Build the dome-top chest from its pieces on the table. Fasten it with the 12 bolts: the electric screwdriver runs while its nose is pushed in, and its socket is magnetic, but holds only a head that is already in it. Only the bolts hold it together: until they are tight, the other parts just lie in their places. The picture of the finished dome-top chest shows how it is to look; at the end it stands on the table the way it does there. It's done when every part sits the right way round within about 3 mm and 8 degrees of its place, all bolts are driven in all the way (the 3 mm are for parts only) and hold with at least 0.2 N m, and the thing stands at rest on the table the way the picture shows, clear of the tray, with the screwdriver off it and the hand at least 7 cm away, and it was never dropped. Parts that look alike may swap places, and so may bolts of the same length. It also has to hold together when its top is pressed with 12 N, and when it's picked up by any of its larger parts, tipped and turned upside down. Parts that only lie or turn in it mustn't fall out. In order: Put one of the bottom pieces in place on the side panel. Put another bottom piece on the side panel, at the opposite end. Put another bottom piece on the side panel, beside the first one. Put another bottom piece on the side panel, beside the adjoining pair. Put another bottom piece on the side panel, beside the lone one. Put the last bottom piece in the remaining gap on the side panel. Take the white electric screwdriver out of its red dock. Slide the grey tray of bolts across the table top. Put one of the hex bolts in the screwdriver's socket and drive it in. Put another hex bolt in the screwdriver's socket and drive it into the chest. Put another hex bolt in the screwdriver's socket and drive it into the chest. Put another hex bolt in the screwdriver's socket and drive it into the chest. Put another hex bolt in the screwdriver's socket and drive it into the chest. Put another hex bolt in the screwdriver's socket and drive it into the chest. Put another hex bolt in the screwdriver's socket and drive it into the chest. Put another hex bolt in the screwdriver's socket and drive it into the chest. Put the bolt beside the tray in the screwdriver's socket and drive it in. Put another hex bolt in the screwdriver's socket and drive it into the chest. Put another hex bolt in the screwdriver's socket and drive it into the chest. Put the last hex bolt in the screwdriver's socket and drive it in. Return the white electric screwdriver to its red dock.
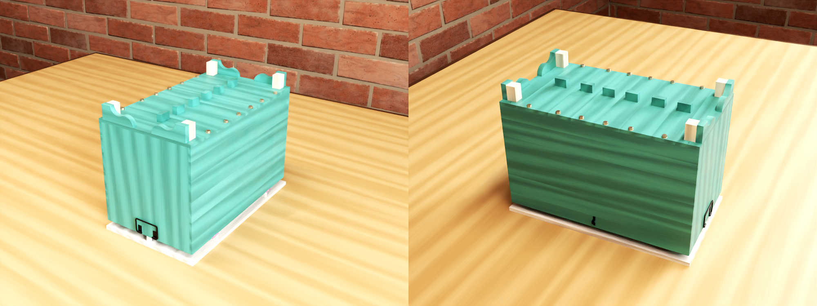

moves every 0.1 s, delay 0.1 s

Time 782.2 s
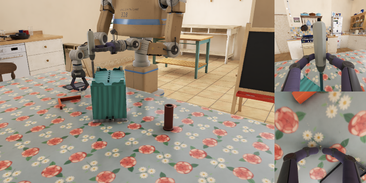C519 R403620601500600500401500517008t500488630i500512630e431544660 L445542522422501438438500578023t500521645i500481646e547554594

L501505502
hold
hold
hold
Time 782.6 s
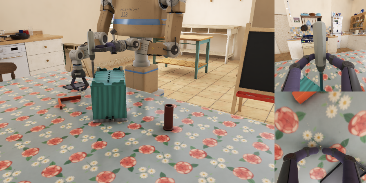C519 R403620601500600500401500517008t500488630i500512630e431544660 L445542522422501438438500578023t500521645i500481646e547554594

L501505501
hold
hold
hold
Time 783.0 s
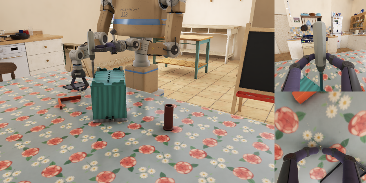C519 R403620601500600500401500517008t500488630i500512630e431544660 L445542522422501438438500578023t500521645i500481646e547554594

hold
hold
L501505501
hold
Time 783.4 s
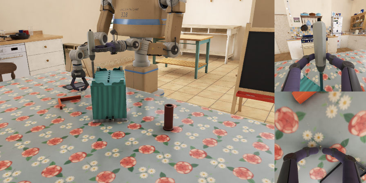C519 R403620601500600500401500517008t500488630i500512630e431544660 L445542522422501438438500578023t500521645i500481646e547554594

hold
hold
hold
hold
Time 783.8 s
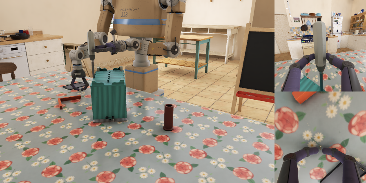C519 R403620601500600500401500517008t500488630i500512630e431544660 L445542522422501438438500578023t500521645i500481646e547554594

hold
L501505501
Lt500471487i500535482
Lt500469486i500532485
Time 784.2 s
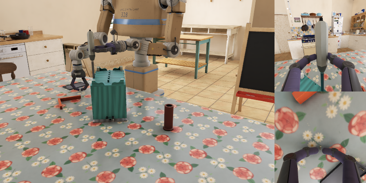C519 R403620601500600500401500517008t500488630i500512630e431544660 L445543522422501437437500578023t500523647i500484644e547554594

Lt500471486i500535481
Li500537480
Lt500473487i500538479
hold
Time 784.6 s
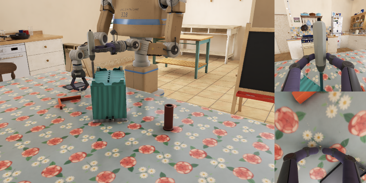C519 R403620601500600500401500517008t500488630i500512630e431544660 L445543522422501438438500578023t500521645i500481646e547554594

hold
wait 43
R500502501500501500500
R500505502500502501500 Li500538480
R501506501
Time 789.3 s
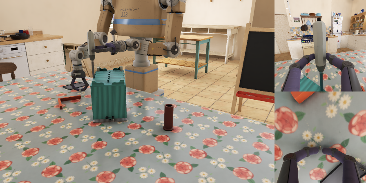C519 R403622602500600500402500518008t500488630i500512630e431544659 L445543522422501438438500578023t500521645i500481646e547554594

R501505501
R501504501499500500500 Li500538479
R500503501
R500501501
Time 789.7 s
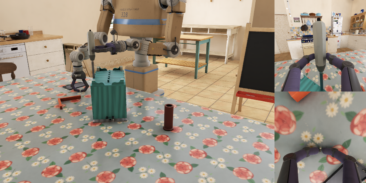C519 R403623602499600499402499519008t500488629i500512630e431543659 L445543522422501438438500578023t500521645i500481646e547554594

hold
R500500501i500499502
Rt500505501i500496501 L501505502
hold
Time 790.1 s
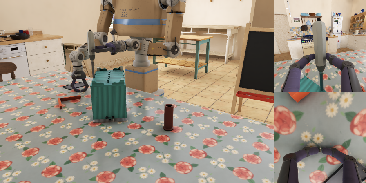C519 R403623601499600499402499519006t500489630i500511630e431543659 L445543522422501438438500578023t500521645i500481646e547554594

Ri500495500
R501500502t500503500i500495500
Rt500501501i500498501
Rt500500499i500498499
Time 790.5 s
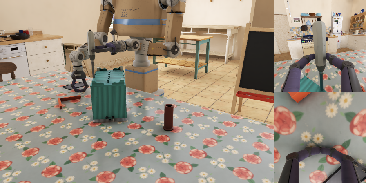C519 R403623601499600499402499519000t500493630i500508630e431544659 L445543522422501438438500578023t500521645i500481646e547554594

Rt500501498i500497497
Re503497495
Rt500503499i500496498
R501496501
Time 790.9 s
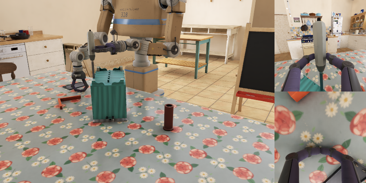C519 R403623602499600499402499519000t500493629i500507629e432543658 L445543522422501438438500578023t500521645i500481646e547554594

R501493501t500504499i500495498
R501491501t500504498i500494497
R501490501i500493496
R501492501
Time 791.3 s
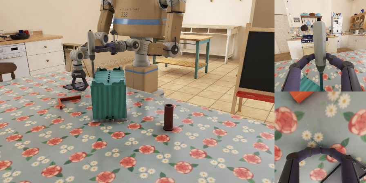C519 R403620602499600499402499519000t500494629i500507630e433544660 L445543522422501438438500578023t500521645i500481646e547554594

hold
R500498500
hold
hold
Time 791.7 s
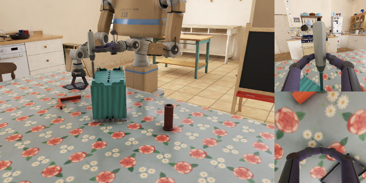C519 R403620602499600499402499519000t500494629i500507630e433544660 L445543522422501438438500578023t500521645i500481646e547554594

hold
hold
hold
hold
hold
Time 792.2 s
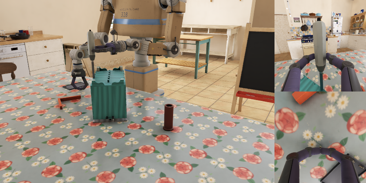C519 R403619602499600499402499519000t500494629i500507630e433544660 L445543522422501438438500578023t500521645i500481646e547554594

Rt500502499i500496498
hold
hold
hold
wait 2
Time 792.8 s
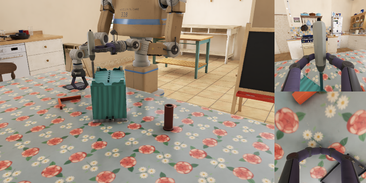C519 R403619602499600499402499519000t500494629i500506630e433544660 L445543522422501438438500578023t500521645i500481646e547554594

hold
hold
hold
hold
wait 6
